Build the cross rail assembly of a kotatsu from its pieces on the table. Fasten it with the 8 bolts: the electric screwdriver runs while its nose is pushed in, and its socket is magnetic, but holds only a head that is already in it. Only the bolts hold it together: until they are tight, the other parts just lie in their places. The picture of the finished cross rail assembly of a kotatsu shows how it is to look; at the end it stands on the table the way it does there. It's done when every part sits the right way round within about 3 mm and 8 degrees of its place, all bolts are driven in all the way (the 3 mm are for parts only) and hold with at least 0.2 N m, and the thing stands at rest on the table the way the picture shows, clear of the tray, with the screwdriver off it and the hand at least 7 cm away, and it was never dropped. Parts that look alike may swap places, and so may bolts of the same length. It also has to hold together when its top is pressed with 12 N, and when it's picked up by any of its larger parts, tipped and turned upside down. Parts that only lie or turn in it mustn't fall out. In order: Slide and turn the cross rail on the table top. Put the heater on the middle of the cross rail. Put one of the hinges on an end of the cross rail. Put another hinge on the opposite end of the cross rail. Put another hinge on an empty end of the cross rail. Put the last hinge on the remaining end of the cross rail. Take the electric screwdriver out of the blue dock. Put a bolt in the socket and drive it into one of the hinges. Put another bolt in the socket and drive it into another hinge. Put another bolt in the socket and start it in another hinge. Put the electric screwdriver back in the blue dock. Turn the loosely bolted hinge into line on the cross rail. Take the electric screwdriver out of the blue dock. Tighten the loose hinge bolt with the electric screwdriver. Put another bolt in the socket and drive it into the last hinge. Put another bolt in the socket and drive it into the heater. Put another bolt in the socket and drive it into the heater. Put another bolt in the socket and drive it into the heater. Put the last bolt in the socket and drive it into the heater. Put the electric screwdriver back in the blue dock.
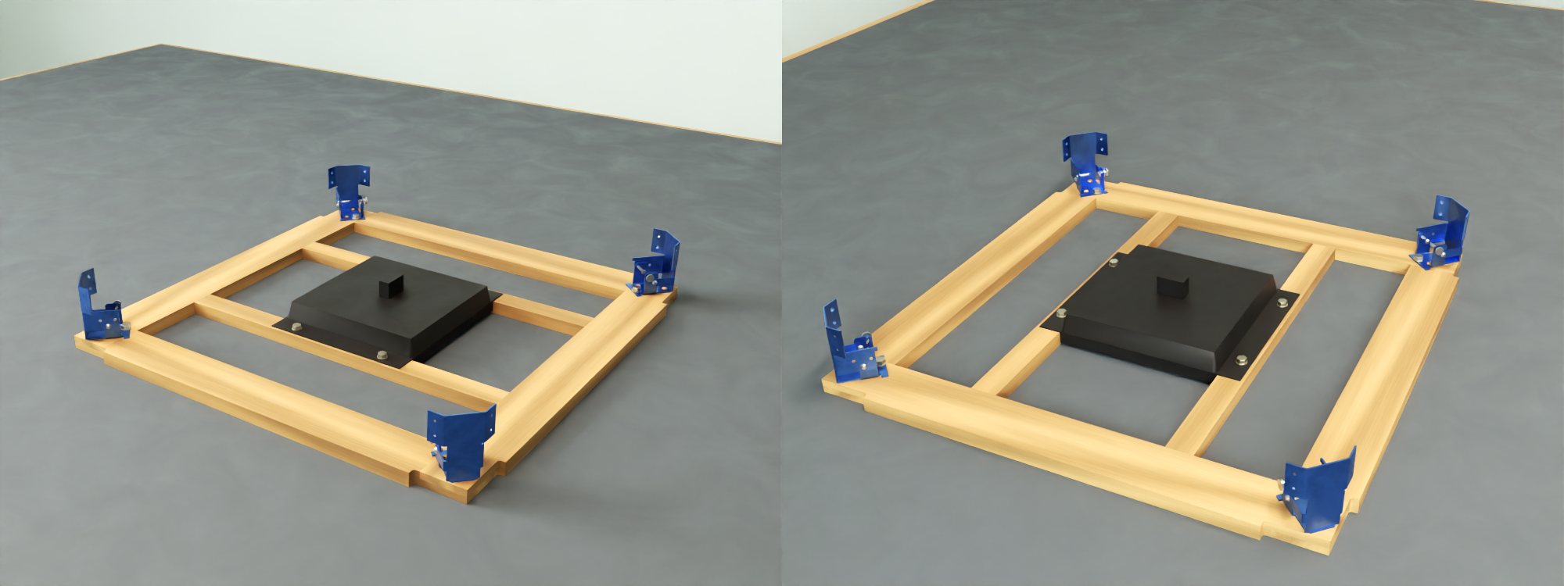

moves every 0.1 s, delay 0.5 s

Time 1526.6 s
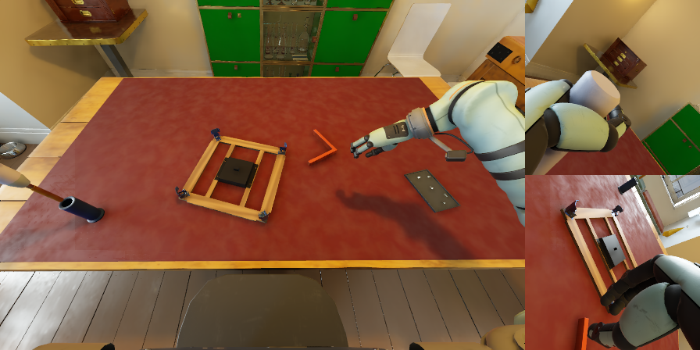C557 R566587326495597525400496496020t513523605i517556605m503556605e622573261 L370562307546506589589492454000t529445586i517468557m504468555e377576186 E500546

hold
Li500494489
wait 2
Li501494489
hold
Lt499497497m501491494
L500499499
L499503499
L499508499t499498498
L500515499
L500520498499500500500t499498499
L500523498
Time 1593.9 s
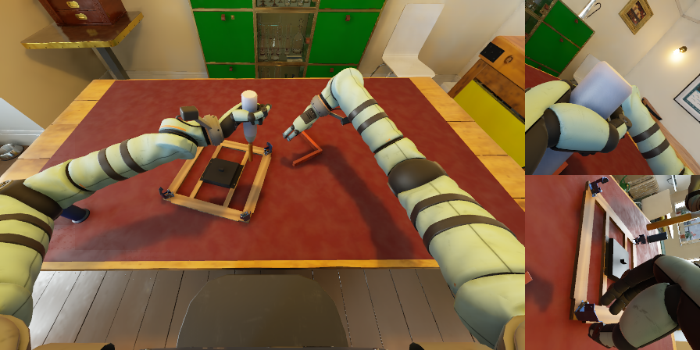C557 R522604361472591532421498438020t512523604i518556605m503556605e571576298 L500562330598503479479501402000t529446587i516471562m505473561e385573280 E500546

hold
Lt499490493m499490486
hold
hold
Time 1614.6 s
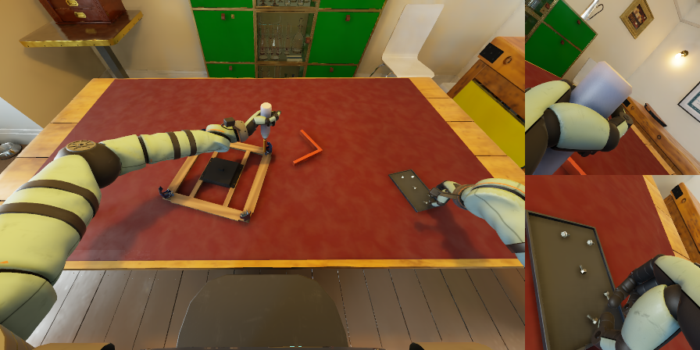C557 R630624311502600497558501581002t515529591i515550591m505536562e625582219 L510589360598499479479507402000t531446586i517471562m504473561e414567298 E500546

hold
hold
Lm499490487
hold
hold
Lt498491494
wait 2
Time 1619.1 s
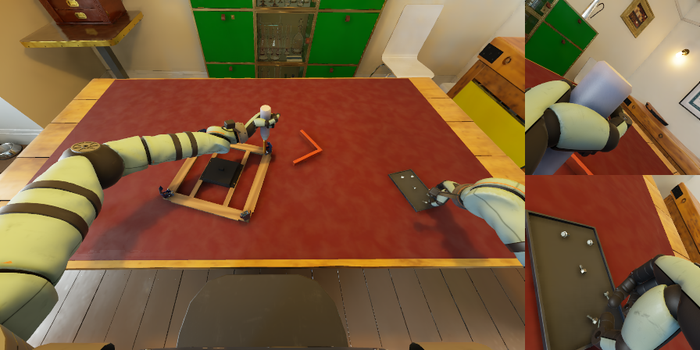C557 R630624311502600497558501581002t515529591i515550591m505536562e625582220 L509591361598500479479507403000t530446586i516471562m505473561e415568298 E500546

hold
hold
Le501512496
hold
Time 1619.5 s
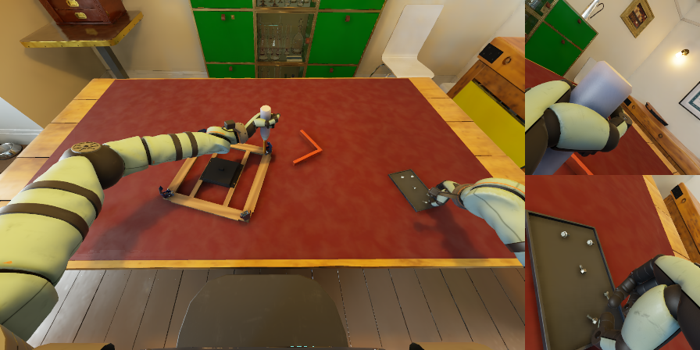C557 R630624311502600497558501581002t515529591i515550591m505536562e625582220 L510591361598500479479507403000t530446586i516471562m505473561e415568298 E500546

hold
L498502499
hold
hold
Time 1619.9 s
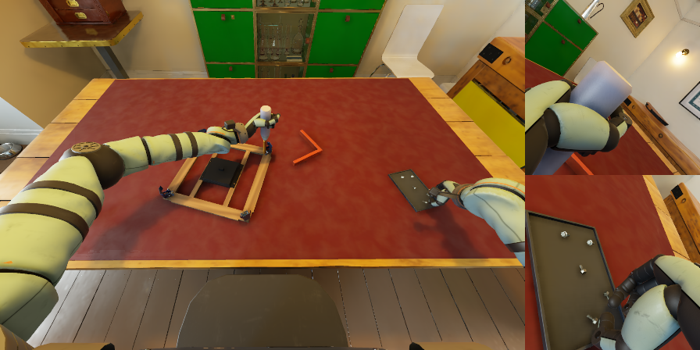C557 R630624311502600497558501581002t515529591i515550591m505536562e625582220 L510591361598500479479507403000t530446586i516471562m505473561e415570297 E500546

L499502499
hold
hold
L498502499
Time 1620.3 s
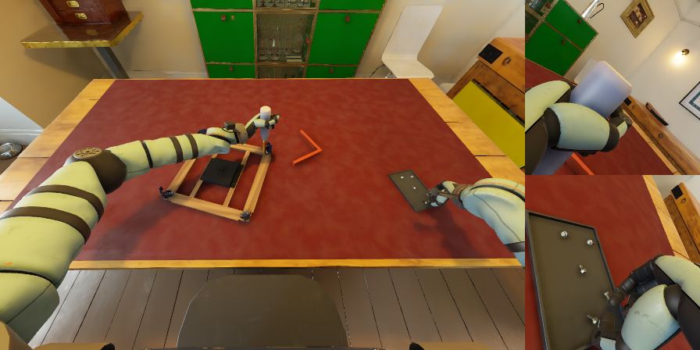C557 R630624311502600497558501581002t515529591i515550591m505536562e625582220 L509592361598500479479507402000t530446586i516471562m505472561e415571297 E500546

hold
L498503499
hold
hold
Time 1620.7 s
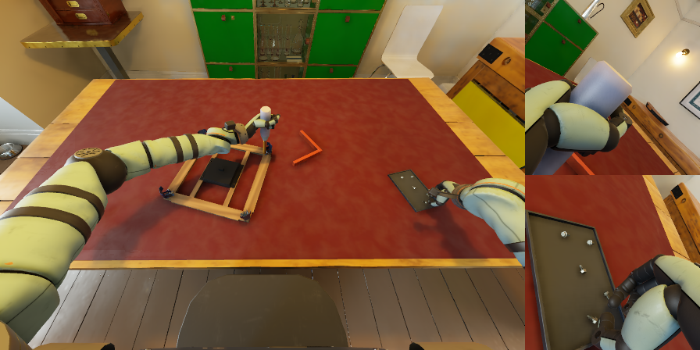C557 R630624311502600497558501581002t515529591i515550591m505536562e625582220 L510592361598500479479507403000t530446586i516471562m505473561e415571297 E500546

hold
hold
hold
hold
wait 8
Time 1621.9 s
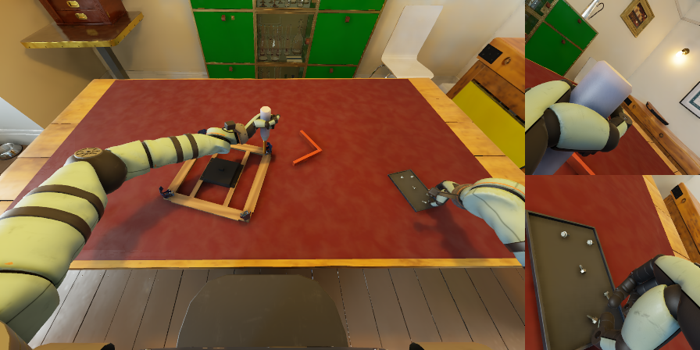C557 R630624311502600497558501581002t515529591i515550591m505536562e625582220 L509592361598501479479507403000t530446586i516471562m505472561e415571297 E500546

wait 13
L499501499
L500498499m500490485
L500494499
L499492498
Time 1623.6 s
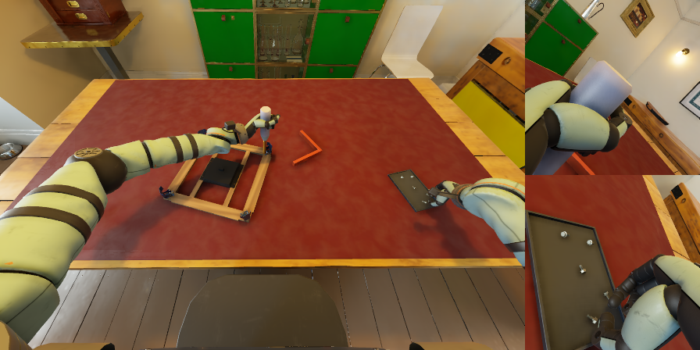C557 R630624311502600497558501581002t515529591i515550591m505536562e625582220 L509592361598501479479507403000t530446586i516471562m505472561e415571297 E500546

L499488498
L499482498t497491494
L499477498
L499470498
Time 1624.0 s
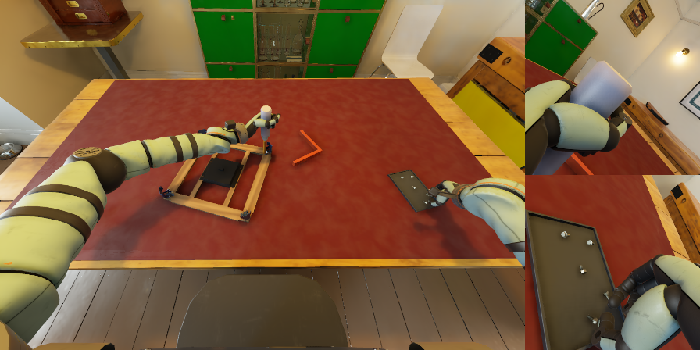C557 R630624311502600497558501581002t515529591i515550591m505536562e625582220 L510591361598501479479507403000t530446586i516471562m505473561e415570297 E500546

L499469499m500490486
L499476499
L499483500t498491494
hold
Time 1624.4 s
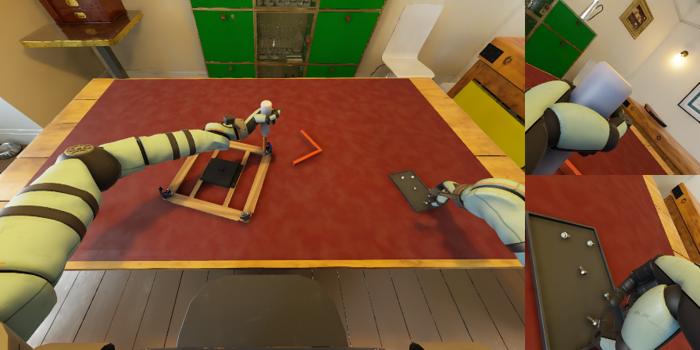C557 R630624311502600497558501581002t515529591i515550591m505536562e625582219 L510584360598500479479507402000t530446586i516471562m505473561e413567297 E500546

hold
L499498498
hold
Li502492480
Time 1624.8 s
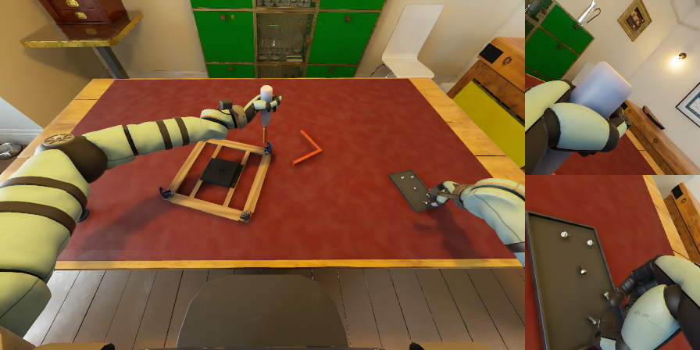C557 R630624311502600497558501581002t515529591i515550591m505536562e625582219 L510574361598500479479507402000t530446586i516471562m505473561e410562298 E500546

hold
hold
hold
hold
hold
Lt499491494
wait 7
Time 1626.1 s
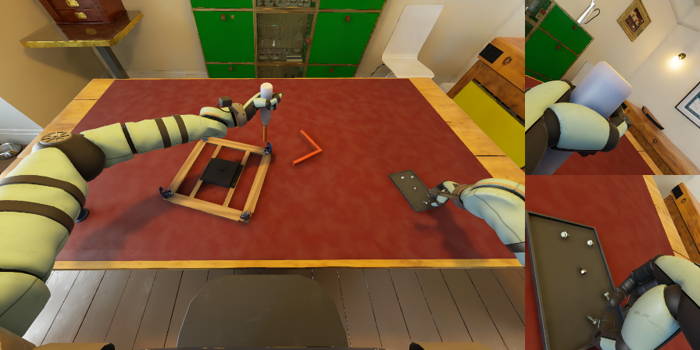C557 R630624311502600497558501581002t515529591i515550591m505536562e625582219 L510574361598499479479507402000t530445585i516471562m505473561e410562298 E500546

hold
hold
hold
Lm500490487
hold
Lt497491494
hold
hold
hold
hold
hold
hold
hold
hold
Li501492480
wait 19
Lt498491494
hold
hold
hold
hold
hold
hold
hold
Li502492480
hold
hold
Lt499491494
hold
hold
hold
hold
hold
hold
hold
hold
hold
hold
Lt497491495
hold
Lm499490487
hold
hold
Li501492480
hold
hold
hold
Lm500490487
hold
hold
Lm501490486
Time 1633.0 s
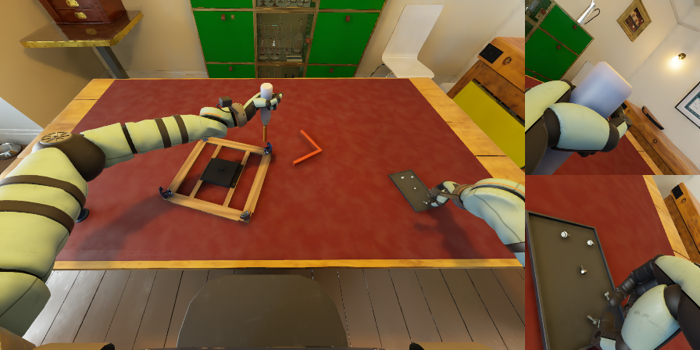C557 R630624311502600497558501581002t515529591i515550591m505536562e625582219 L510574361598499479479507402000t530446586i516471562m505473561e410562298 E500546

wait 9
Li502492480
hold
Lm500490486
hold
hold
hold
hold
hold
Lm499490486
hold
hold
hold
Lt498490493
hold
hold
hold
R499499499500501500500 Lm500490487
R499503499500502500500
R499506499500502500500 Lt498491494
R499508499500502500500 Lm501490486
R499508498501502499500
R499506499
R499504499500501500500
